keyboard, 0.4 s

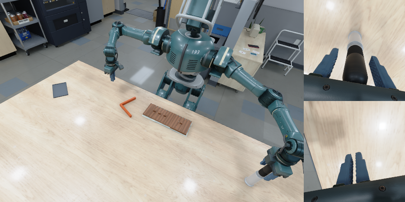R -210 721 899, 0 100 0, -33 0 -94, 7. L 584 703 287, 1 100 0, -25 0 -97, 62. Base. Camera 1612, 6 71 70, 100 -9 0

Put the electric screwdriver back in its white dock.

L> r5
